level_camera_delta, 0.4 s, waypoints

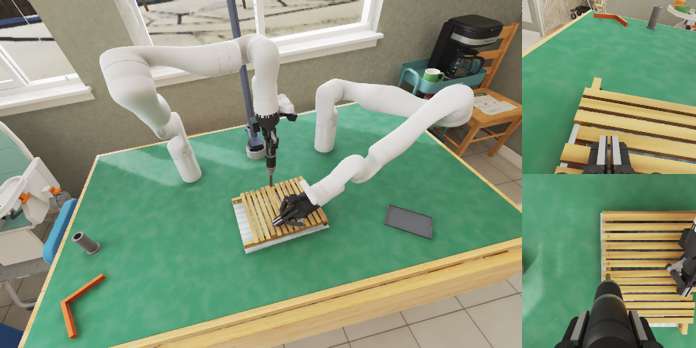R -19 532 638, 1 100 0, 28 0 -96, 36. L -3 726 461, -83 50 -25, -37 -15 92, 3. Camera 795, -7 72 69, 100 10 0

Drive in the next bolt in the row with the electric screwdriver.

R498502498500500500491 L501501501500501500504
